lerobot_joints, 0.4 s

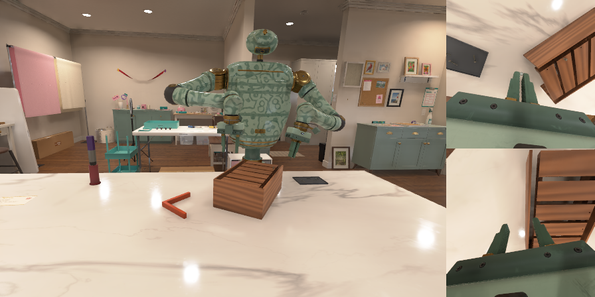R joints 71 48 -83 116 104 -105 -60, 399 -201 187, 0 0 -100, 34 94 0, 48. L joints 38 34 -55 120 85 -110 115, 376 97 157, 11 -27 -96, 24 -93 28, 6. Torso joints 390. Base. Camera 1358 -336 417, -97 11 -23, 10 99 2
{"right_j1.pos": 70.7, "right_j2.pos": 48.0, "right_j3.pos": -83.0, "right_j4.pos": 115.6, "right_j5.pos": 104.1, "right_j6.pos": -105.3, "right_j7.pos": -59.8, "right_grip.pos": 43, "left_j1.pos": 37.8, "left_j2.pos": 33.8, "left_j3.pos": -54.5, "left_j4.pos": 119.9, "left_j5.pos": 84.5, "left_j6.pos": -110.1, "left_j7.pos": 115.2, "left_grip.pos": 6, "t1.pos": 390.0, "forward.pos": 0.0, "left.pos": 0.0, "turn_left.pos": 0.0}

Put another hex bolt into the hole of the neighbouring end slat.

{"right_j1.pos": 70.8, "right_j2.pos": 48.0, "right_j3.pos": -83.0, "right_j4.pos": 115.6, "right_j5.pos": 104.2, "right_j6.pos": -105.3, "right_j7.pos": -59.7, "right_grip.pos": 43, "left_j1.pos": 40.6, "left_j2.pos": 19.3, "left_j3.pos": -69.0, "left_j4.pos": 117.7, "left_j5.pos": 60.5, "left_j6.pos": -122.8, "left_j7.pos": 118.5, "left_grip.pos": 0, "t1.pos": 389.8, "forward.pos": -0.1, "left.pos": 0.2, "turn_left.pos": 0.0}
